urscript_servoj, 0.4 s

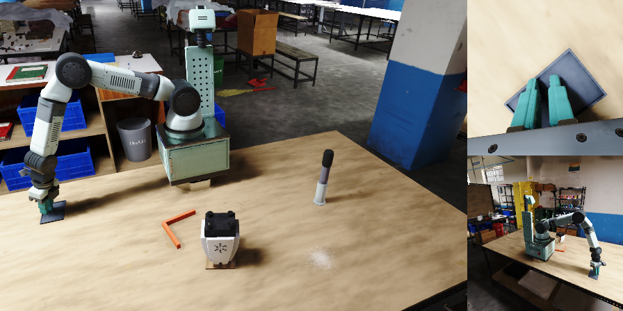R joints 89 62 5 94 -47 18 -100, 18 -578 22, -13 -20 -97, -84 54 0, 15. Camera 1102 -277 797, -79 33 -52, 38 93 1
servoj([1.5464, 1.0832, 0.0950, 1.6421, -0.8131, 0.3139, -1.7495])
rq_move(214)

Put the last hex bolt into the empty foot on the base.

servoj([1.5439, 1.0906, 0.0916, 1.6379, -0.8143, 0.3100, -1.7468])
